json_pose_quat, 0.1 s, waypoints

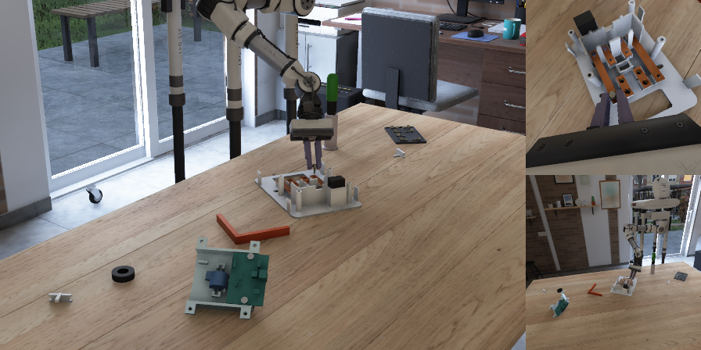R 617 -425 53, 43 -44 -79, -70 -71 2, 13. Base. Camera 1671 -1985 779, -57 73 -37, 79 62 0
{"arm": {"position": [0.617, -0.425, 0.053], "rotation": [0.133, 0.877, -0.354, 0.296], "gripper": 0.013}, "base": [0.000, 0.000, 0.000]}

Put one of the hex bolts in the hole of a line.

{"arm": {"position": [0.618, -0.426, 0.050], "gripper": 0.000}}
